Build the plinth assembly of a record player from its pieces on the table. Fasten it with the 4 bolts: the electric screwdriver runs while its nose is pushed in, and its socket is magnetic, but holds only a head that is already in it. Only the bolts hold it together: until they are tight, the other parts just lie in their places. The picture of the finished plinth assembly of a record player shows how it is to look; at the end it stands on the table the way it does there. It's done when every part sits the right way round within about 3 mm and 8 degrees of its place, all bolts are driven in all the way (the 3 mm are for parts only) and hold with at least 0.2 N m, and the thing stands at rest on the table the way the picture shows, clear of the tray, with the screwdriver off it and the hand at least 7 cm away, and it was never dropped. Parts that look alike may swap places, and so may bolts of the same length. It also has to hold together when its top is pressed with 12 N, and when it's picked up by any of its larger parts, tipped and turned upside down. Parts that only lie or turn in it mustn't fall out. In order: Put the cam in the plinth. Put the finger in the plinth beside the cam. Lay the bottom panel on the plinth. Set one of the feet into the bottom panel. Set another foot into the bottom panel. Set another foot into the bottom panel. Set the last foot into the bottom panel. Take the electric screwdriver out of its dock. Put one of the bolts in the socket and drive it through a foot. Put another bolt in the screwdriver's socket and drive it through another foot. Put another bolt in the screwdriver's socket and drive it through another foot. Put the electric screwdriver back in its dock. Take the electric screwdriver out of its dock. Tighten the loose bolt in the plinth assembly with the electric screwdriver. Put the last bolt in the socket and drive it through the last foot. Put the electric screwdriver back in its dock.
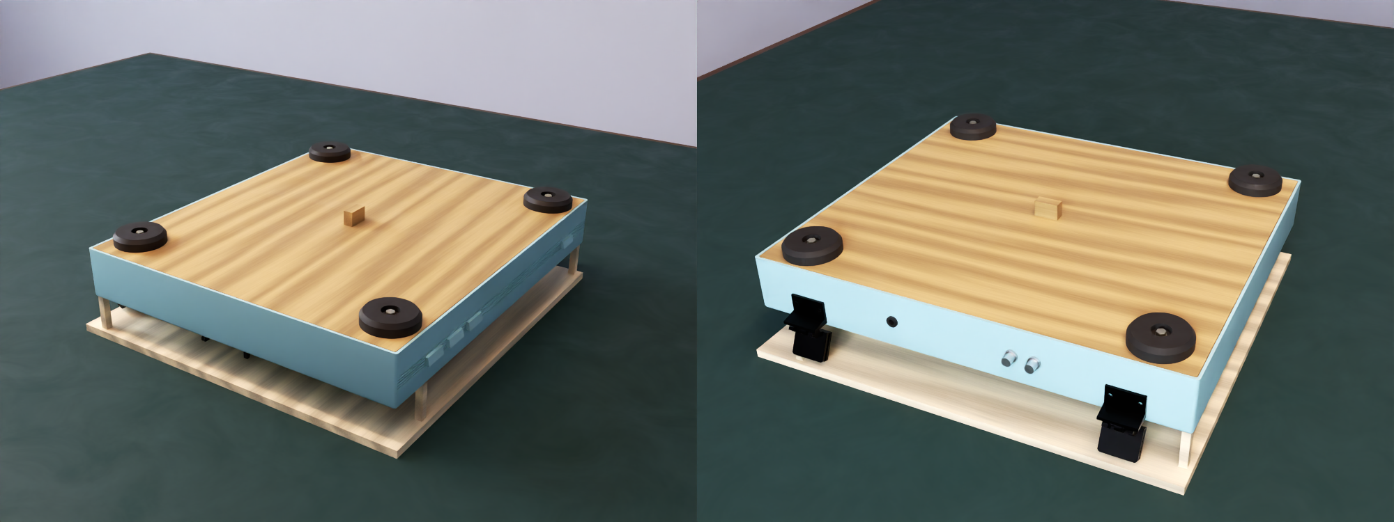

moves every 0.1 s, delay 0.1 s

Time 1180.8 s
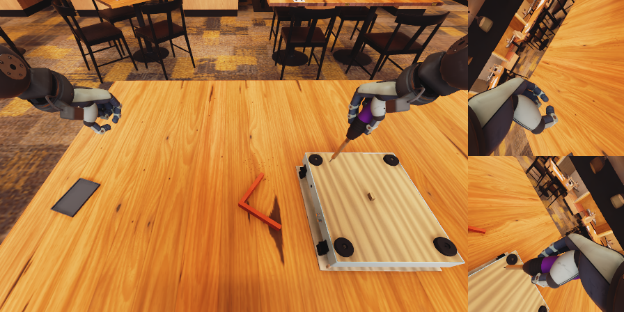C550 R570575332500600500474500596024t506511604i517548606m504547606r489540602e613532253 L436577332501600500474500403004t514472590i515448592m506463562r492466555e454503250 E500550

hold
hold
B499497500
B497491500
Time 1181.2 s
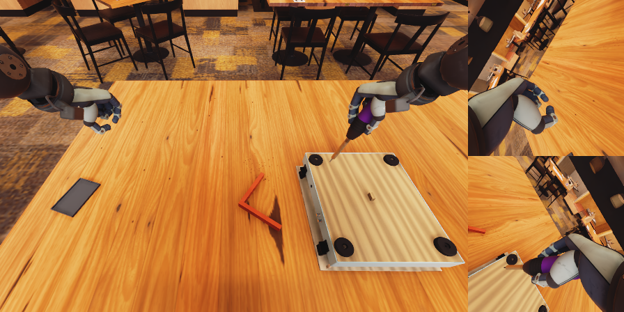C550 R570575332500600500474500597024t506511604i517548606m504547606r489540602e613532253 L436577332501600500474500403004t514472590i515448592m506463562r492466555e454503250 E500550

B495482500
R503499498t505524496 B492474500
L503498498500500501500 B489466500
B487459500
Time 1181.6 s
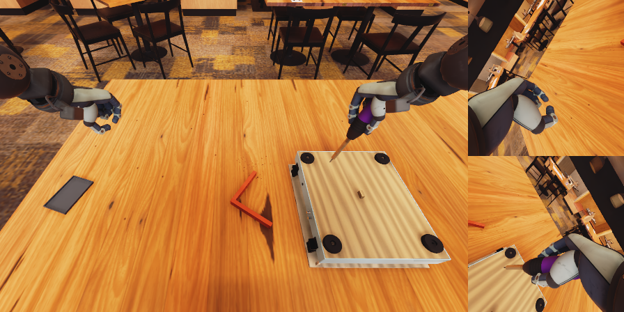C550 R570574332500600500474500597024t506511604i517548606m504547606r489540602e612532253 L437578331501600500474500403004t514472590i515448592m506463562r492466555e453503250 E500550

B486453501
B484447501
B482442500
B481438500
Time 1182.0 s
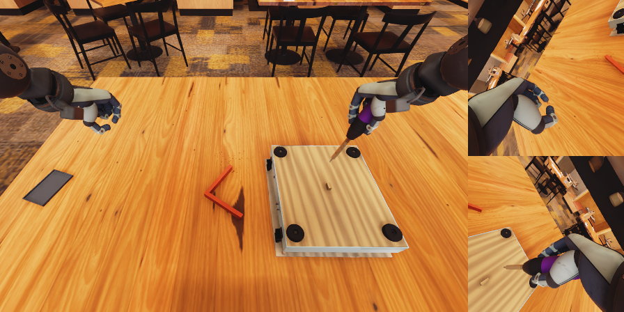C550 R570574332500600500474500597024t507511604i517548606m504547606r489540602e610532253 L436577331501600500474500403004t514472590i515448592m506463562r492466555e452503251 E500550

B480435500
B480433500
Rt504525495 B479432500
B479432501
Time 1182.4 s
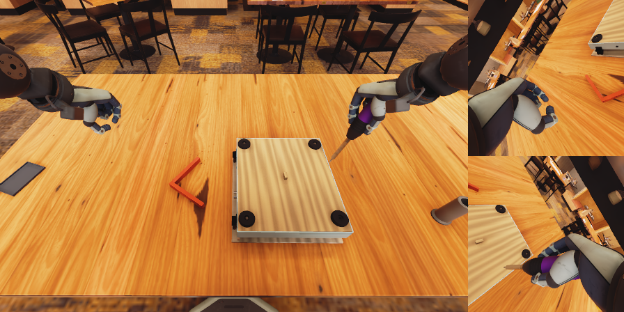C550 R570575333500600500474500597024t507511604i517548606m504547606r489540602e609532254 L436577332500600500474500403004t514472590i515448592m506463562r492466555e450503251 E500550

B479432501
B480434500
B481437500
B482441500
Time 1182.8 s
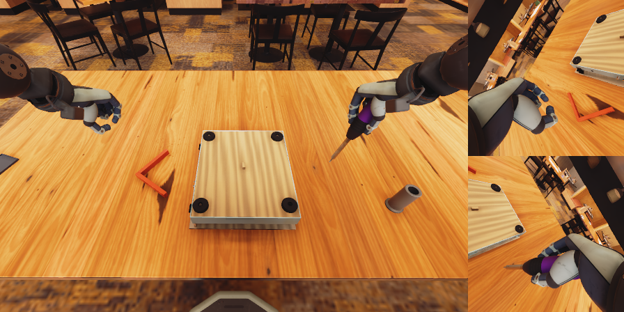C550 R570575333500600500474500597024t506511604i517548606m504547606r489540602e609532254 L436577332500600500474500403004t514472590i515448592m506463562r492466555e450503251 E500550

B483445501
B485451500
B487457500
B489464500
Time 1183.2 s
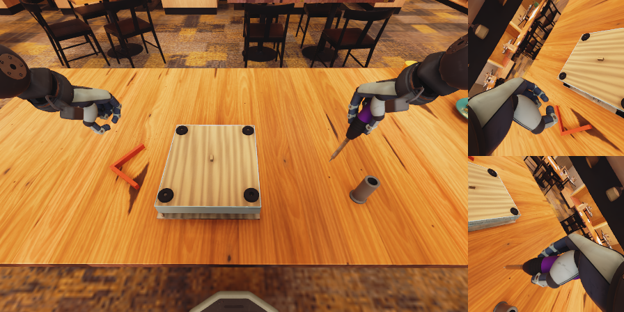C550 R570575333500600500474500597024t506511604i517548606m504547606r489540602e610532254 L436577332500600500474500403004t514472590i515448592m506463562r492466555e451504251 E500550

B491471501
B494479500
B496487500
hold
